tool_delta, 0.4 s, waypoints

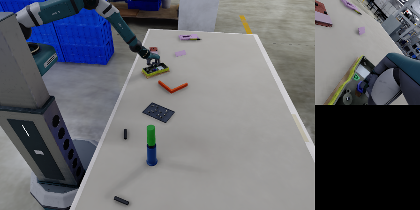R -19 759 1240, 8 100 4, 88 -9 46, 0, tips 21 44 81, 17 48 125, 7 44 74. Base. Camera 1551, 0 66 75, 100 0 0

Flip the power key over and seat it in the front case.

R498490500501500499501t501500501i500500500m500500500 B500500501
